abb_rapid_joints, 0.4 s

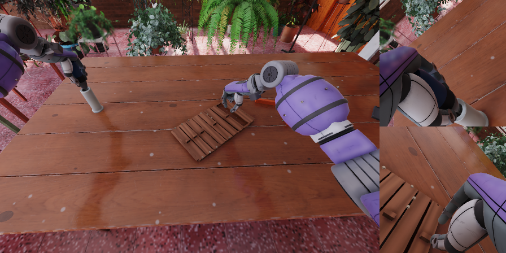R joints 89 20 -50 70 63 -65 -19, 647 -38 66, 2 2 -100, 62 79 3, 9, tips 15 30 124, 15 64 125, 7 44 74, -10 40 66. L joints 75 65 -24 75 57 -71 11, 575 535 152, -2 3 -100, -97 -26 1, 28, tips 17 -27 124, 21 -70 125, 4 -69 125, -12 -66 122. Torso joints 360. Base. Head 13 50. Camera 182 17 475, 63 14 -77, 22 -97 0
T_ROB_R: MoveAbsJ [89.0,19.9,-50.1,69.6,63.1,-64.6,-18.7], vmax, fine, tool0;
T_ROB_R: g_MoveTo 9.0;
T_ROB_R: Set_thumb [15.2,29.7,124.0];
T_ROB_R: Set_index [15.3,63.8,125.5];
T_ROB_R: Set_middle [6.6,43.7,73.9];
T_ROB_R: Set_ring [-9.9,40.4,65.9];
T_ROB_L: MoveAbsJ [75.3,64.8,-23.6,75.3,57.4,-71.2,10.8], vmax, fine, tool0;
T_ROB_L: g_MoveTo 28.0;
T_ROB_L: Set_thumb [16.5,-26.5,123.7];
T_ROB_L: Set_index [21.5,-69.8,125.2];
T_ROB_L: Set_middle [4.1,-69.3,124.6];
T_ROB_L: Set_ring [-12.0,-66.1,121.8];
Set_torso [360.1];
Set_base [0.0,0.0,0.0];
Set_head [12.9,50.1];

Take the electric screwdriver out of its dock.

T_ROB_R: MoveAbsJ [88.9,19.9,-50.1,69.7,63.1,-64.6,-18.7], vmax, fine, tool0;
T_ROB_R: g_MoveTo 8.8;
T_ROB_R: Set_thumb [15.4,30.3,124.1];
T_ROB_R: Set_index [15.2,63.1,125.5];
T_ROB_R: Set_middle [6.6,43.7,73.5];
T_ROB_R: Set_ring [-9.9,40.7,65.9];
T_ROB_L: MoveAbsJ [75.4,65.3,-23.5,76.1,57.1,-71.5,11.1], vmax, fine, tool0;
T_ROB_L: g_MoveTo 13.3;
T_ROB_L: Set_thumb [19.3,-55.4,112.7];
T_ROB_L: Set_index [20.6,-52.5,120.6];
T_ROB_L: Set_middle [4.5,-62.3,122.5];
T_ROB_L: Set_ring [-12.0,-66.0,121.8];
Set_base [0.0,-0.2,0.0];
Set_head [12.8,50.1];
